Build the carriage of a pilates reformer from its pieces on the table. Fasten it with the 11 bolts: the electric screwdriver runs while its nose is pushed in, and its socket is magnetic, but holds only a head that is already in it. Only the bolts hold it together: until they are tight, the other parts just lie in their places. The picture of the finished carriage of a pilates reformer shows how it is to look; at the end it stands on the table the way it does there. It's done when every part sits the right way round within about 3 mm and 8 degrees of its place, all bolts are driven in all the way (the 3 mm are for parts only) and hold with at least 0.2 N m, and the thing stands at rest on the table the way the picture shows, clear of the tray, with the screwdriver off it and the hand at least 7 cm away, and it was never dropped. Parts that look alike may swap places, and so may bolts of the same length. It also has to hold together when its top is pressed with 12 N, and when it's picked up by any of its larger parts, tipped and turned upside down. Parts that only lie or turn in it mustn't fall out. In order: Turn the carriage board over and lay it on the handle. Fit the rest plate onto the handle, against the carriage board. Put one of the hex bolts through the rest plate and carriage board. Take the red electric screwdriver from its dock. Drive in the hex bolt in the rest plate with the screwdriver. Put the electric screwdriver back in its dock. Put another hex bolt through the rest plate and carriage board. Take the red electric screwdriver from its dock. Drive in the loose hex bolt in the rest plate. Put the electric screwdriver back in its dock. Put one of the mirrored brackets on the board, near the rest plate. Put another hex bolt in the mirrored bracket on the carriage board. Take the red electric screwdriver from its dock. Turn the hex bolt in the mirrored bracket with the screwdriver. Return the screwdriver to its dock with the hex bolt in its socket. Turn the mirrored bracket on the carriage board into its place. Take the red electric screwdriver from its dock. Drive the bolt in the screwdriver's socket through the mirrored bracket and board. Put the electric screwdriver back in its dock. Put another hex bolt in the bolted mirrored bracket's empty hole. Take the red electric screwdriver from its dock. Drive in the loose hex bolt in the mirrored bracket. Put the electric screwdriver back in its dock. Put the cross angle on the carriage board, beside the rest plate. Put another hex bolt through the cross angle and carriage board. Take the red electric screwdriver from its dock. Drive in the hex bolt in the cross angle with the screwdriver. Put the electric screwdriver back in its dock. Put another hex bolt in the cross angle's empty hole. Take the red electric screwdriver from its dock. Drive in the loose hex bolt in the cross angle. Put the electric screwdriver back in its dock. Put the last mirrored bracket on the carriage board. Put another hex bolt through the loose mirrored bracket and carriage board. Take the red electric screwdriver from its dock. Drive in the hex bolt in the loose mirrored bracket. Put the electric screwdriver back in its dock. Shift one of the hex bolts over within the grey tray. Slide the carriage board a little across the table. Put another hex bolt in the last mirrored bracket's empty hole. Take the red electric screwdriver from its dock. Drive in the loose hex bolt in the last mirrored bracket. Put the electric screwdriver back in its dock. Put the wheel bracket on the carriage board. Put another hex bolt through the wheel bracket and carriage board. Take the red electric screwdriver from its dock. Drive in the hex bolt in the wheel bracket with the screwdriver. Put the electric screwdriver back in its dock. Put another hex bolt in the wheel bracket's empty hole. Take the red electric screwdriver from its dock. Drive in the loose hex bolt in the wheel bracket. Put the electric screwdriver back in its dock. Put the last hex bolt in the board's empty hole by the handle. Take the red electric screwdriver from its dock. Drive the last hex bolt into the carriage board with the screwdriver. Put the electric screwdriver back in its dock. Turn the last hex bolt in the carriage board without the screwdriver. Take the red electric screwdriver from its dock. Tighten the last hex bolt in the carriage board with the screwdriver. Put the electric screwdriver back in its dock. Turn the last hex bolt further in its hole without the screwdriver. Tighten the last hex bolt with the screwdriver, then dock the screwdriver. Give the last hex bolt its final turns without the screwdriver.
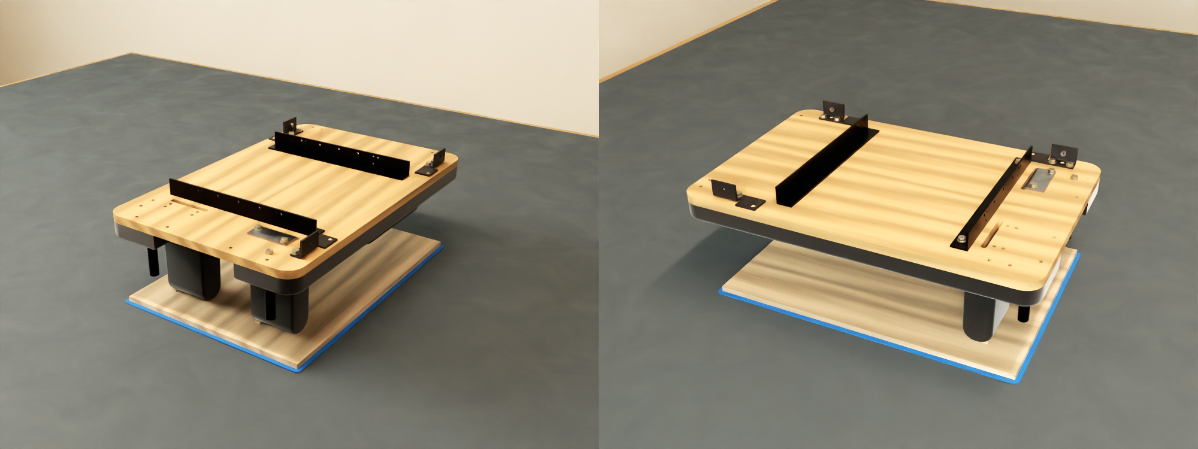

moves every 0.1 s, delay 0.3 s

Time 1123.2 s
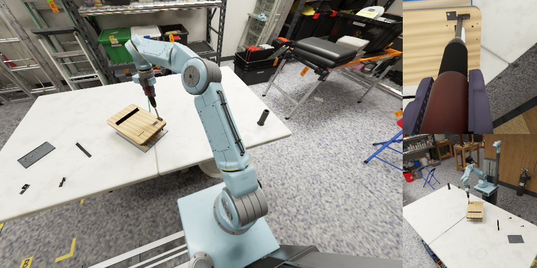C552 R442601393503599487592493462034e502551345

hold
hold
hold
hold
hold
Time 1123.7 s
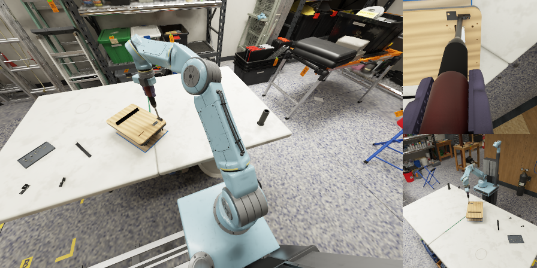C552 R442601393503599487592493462034e502551345

hold
hold
hold
hold
hold
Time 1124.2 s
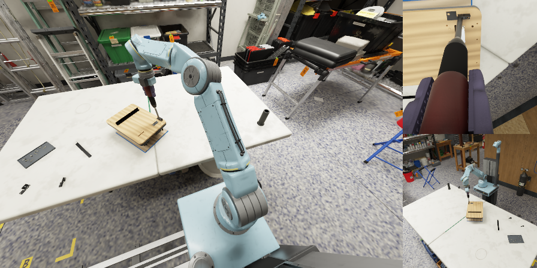C552 R442601393503599487592493462034e502551345

hold
hold
hold
hold
hold
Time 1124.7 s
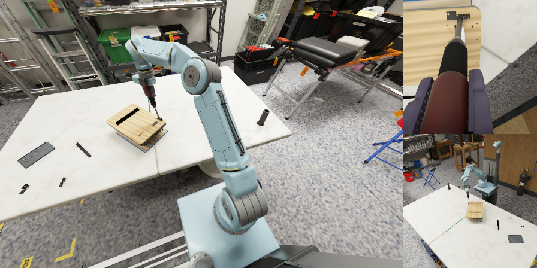C552 R442601393503599487592493462034e502551345

hold
hold
hold
hold
hold
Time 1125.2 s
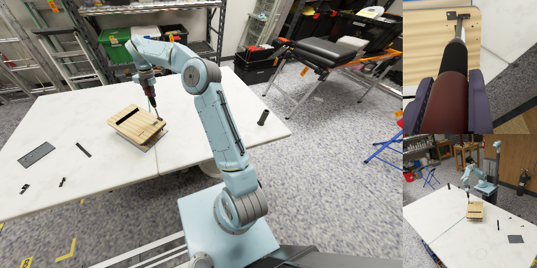C552 R442601393503599487592493462034e502551345

hold
hold
hold
hold
hold
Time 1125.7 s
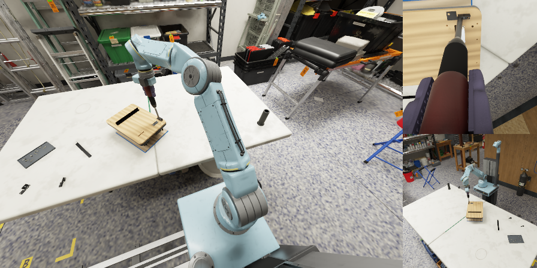C552 R442601393503599487592493462034e502551345

hold
hold
hold
hold
hold
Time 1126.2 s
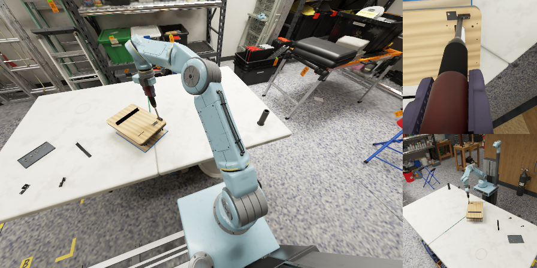C552 R442601393503599487592493462034e502551345

hold
hold
hold
hold
hold
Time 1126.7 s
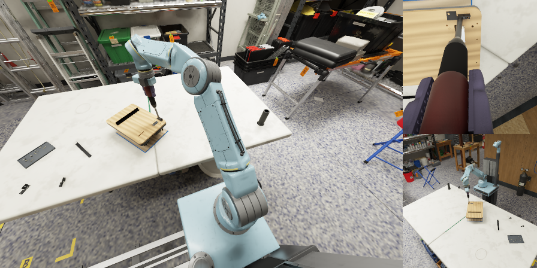C552 R442601393503599487592493462034e502551345

hold
hold
hold
hold
hold
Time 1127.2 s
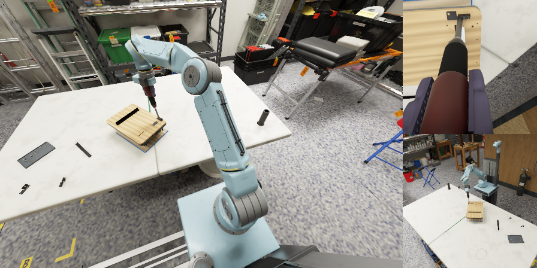C552 R442601393503599487592493462034e502551345

hold
hold
hold
hold
hold
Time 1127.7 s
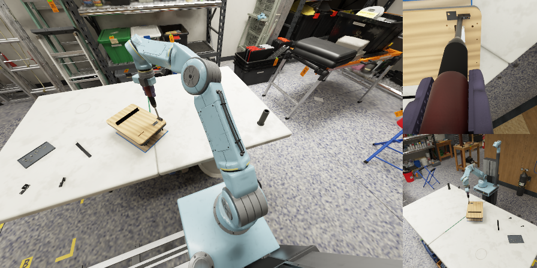C552 R442601393503599487592493462034e502551346

hold
hold
hold
hold
hold
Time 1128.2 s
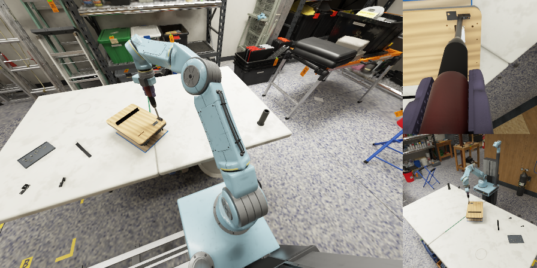C552 R442601393503599487592493462034e502551345

hold
hold
hold
hold
hold
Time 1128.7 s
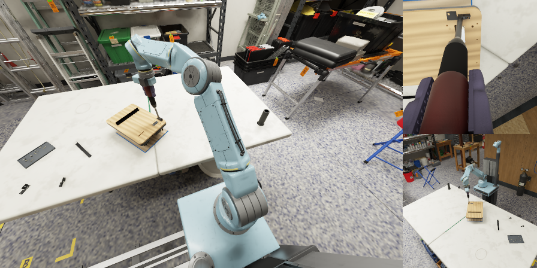C552 R442601393503599487592493462034e502551345

hold
hold
hold
hold
R499503500500500499514
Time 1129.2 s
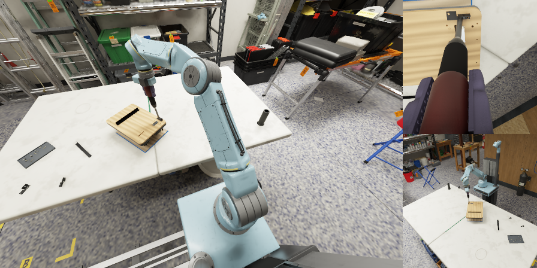C552 R442601393503599487592493462034e502551345

R499502500500500499505
R500502499
hold
R500500500
R499498500500500500500
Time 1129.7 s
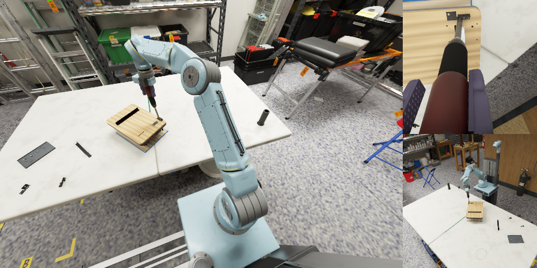C552 R442601393503599487592492462039e502551345

R500497500
R500495501
R500495501
hold
hold
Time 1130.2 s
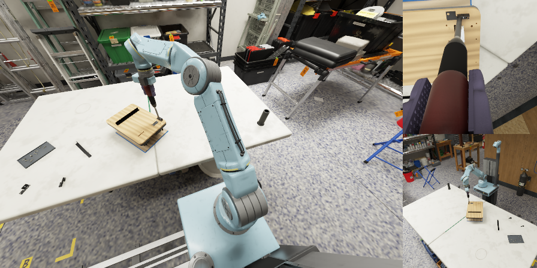C552 R443600392503599488592492462039e502551345

hold
hold
hold
hold
hold
